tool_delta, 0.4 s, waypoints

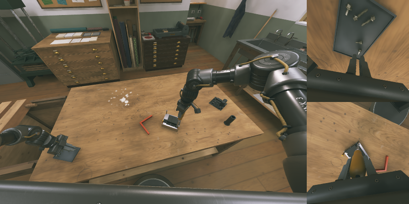R 190 573 398, -1 100 1, -69 0 -73, 34. L -578 766 235, 40 92 1, -4 0 100, 10. Base. Camera 800, 0 75 66, 100 0 0

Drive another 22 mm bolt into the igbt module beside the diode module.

R500500502500500500466 L504500510500503500500 B500500500
